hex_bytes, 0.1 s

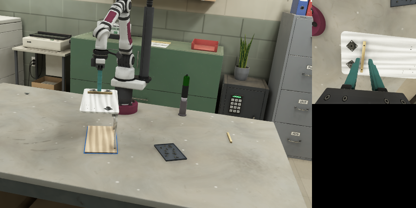R -218 448 1495, 0 100 -3, 14 -3 -99, 26. Camera 669, 3 32 95, 100 -9 0

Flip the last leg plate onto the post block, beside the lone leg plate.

7A784C7B07808517C3AB7
